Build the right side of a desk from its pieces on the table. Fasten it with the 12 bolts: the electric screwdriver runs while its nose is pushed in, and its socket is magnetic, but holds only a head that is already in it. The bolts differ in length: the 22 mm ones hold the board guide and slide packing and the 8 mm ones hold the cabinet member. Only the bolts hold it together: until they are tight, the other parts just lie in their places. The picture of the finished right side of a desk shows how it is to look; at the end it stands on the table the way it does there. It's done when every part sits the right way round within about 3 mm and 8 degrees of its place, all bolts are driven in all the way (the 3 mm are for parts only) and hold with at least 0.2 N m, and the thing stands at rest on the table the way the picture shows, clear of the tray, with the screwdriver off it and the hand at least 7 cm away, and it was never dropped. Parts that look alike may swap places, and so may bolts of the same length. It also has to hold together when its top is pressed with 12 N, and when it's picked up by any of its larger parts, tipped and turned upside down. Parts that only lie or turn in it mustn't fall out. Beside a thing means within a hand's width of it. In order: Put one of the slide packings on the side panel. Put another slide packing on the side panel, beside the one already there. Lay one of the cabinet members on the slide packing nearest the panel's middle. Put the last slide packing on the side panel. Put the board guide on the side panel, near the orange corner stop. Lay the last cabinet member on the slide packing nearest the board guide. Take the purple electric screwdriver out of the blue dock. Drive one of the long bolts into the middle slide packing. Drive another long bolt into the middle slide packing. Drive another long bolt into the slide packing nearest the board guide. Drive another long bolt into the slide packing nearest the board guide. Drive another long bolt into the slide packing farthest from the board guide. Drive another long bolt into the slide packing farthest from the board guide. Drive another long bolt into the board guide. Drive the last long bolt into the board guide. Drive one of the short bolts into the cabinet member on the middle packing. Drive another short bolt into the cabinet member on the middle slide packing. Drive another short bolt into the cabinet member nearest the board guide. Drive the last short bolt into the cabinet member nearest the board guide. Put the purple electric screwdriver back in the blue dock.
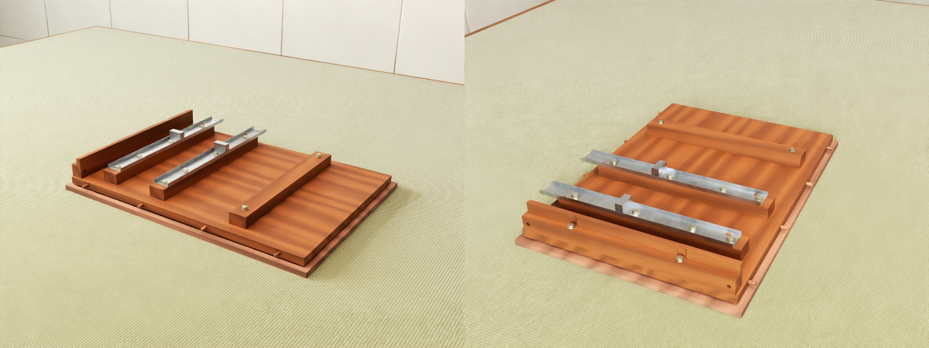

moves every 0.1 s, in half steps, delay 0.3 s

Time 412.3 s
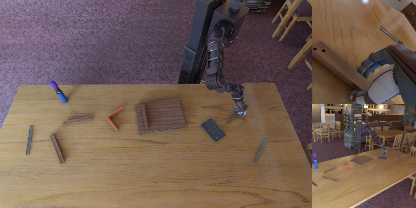C559 R648796412502600499560498420030t512518604i520561606m506561606r492534555l482533550e581712414

R494498502474500480500
R496498502480500484500
R498500502486500490500
hold
